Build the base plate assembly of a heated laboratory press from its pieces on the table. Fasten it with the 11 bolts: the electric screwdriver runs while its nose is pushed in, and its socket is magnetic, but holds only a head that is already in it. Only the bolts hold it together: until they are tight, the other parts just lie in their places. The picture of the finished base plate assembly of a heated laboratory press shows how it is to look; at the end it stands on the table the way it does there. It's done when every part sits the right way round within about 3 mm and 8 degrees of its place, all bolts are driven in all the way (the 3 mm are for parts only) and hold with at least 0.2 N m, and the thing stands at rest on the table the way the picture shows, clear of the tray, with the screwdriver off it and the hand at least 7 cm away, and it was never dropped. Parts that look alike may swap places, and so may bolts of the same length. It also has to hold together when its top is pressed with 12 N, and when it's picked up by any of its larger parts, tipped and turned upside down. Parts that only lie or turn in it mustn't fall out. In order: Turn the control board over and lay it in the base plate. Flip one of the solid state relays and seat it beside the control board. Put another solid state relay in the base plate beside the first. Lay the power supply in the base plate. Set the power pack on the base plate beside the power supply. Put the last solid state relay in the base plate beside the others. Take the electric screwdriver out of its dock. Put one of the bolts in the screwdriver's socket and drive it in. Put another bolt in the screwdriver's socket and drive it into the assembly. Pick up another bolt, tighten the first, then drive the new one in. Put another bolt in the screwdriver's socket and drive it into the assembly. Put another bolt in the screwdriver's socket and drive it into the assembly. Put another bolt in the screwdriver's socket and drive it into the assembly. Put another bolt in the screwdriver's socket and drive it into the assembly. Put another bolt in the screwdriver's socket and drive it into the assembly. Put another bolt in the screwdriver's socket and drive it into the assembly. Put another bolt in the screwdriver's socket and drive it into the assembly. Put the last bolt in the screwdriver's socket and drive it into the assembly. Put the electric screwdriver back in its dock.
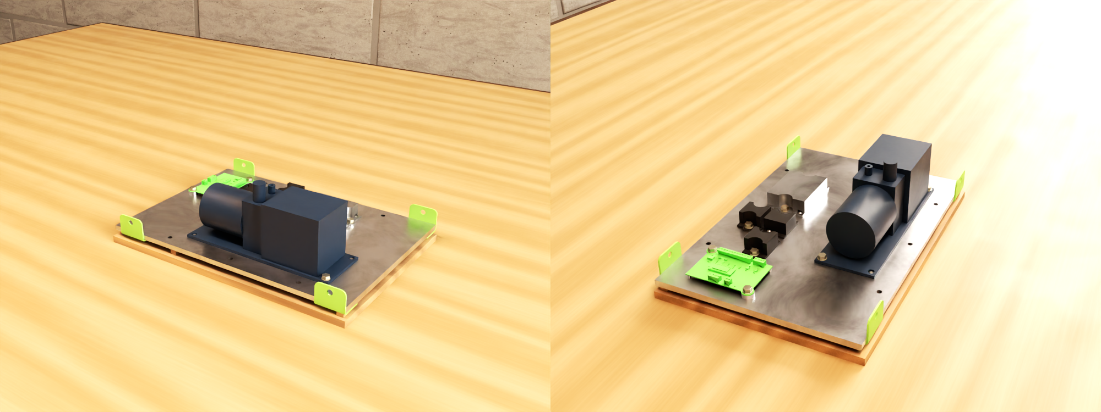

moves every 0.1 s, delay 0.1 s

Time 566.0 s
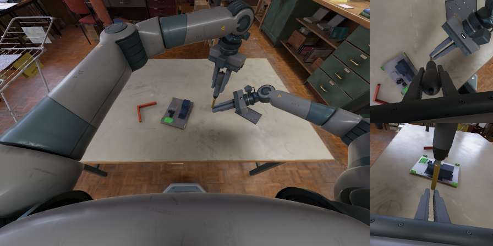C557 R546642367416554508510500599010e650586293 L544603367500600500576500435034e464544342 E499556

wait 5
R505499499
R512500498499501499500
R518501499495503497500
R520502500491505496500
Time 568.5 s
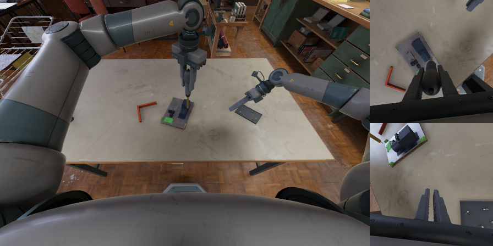C557 R575645370443582498568548555010e652569298 L507599365500600500576500435034e426544342 E499556

R520500502487516490500 L470508498
R519501502487517489500 L478514499
R519500502488517489500 L487521499
R520500502488518489500 L494525499
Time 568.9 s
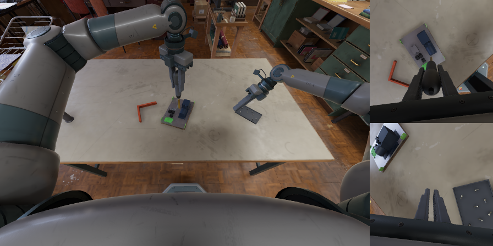C557 R582646371452588495582547533010e651566300 L496601365500600500576500435034e416546340 E499556

R520500502489518489500 L498526498
R520500501489518489500 L499527499
R519500502490518489500 L499525499
R519500501490518488500 L500522500
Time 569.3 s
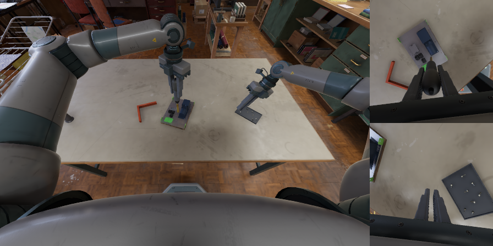C557 R589646372462592491592539508010e650563303 L495611365500600500576500435034e415551339 E499556

R520500502491518488500 L500517499
R520500502491518488500 L499512499
R521502502492518488500 L499507498
R520504501493518488500 L499503498
